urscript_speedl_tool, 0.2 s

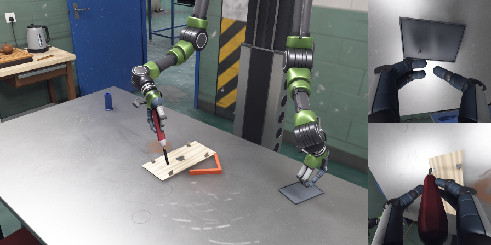R -85 654 1205, 24 87 -42, -49 48 72, 19, tips 0 -18 144, 12 18 146, -12 18 146. L 475 773 1018, 0 100 0, 88 0 47, 11, tips 0 15 129, 12 -14 131, -12 -14 131. Base. Camera 836, 1 46 89, 100 -2 0

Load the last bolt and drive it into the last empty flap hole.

speedl(in_tool([-0.005, -0.004, 0.000, 0.03, -0.03, 0.06]), a=5) # right
rq_move(247) # right
set_thumb([0.000, 0.000, 0.000]) # right
set_index([0.000, 0.000, 0.000]) # right
set_middle([0.000, 0.000, 0.000]) # right
speedl(in_tool([0.001, -0.005, 0.009, -0.02, -0.04, 0.00]), a=5) # left
rq_move(232) # left
set_thumb([0.000, 0.000, 0.000]) # left
set_index([0.000, 0.000, 0.000]) # left
set_middle([0.000, 0.000, 0.000]) # left
set_base([0.000, 0.000, 0.00])
